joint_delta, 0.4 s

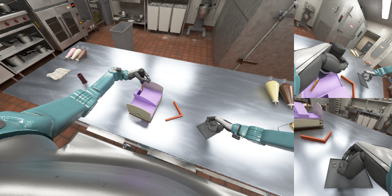R joints 80 46 -143 71 -135 -27 -104, 447 -284 34, -17 46 -87, 93 36 0, 2, tips 18 34 106, 18 60 108, 7 43 74. L joints 43 24 -24 47 118 -70 -18, 550 150 225, -31 -93 -22, -94 33 -6, 0, tips 15 -44 122, 21 -48 125, 5 -40 122. Torso joints 379. Base. Head 18 54. Camera 115 22 665, 55 18 -81, 31 -95 0

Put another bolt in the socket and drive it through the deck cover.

R500500500500500500500499t500500499i500500500m500500500 L502496499489498498491500t513469482i496534476m500507496 B500500500
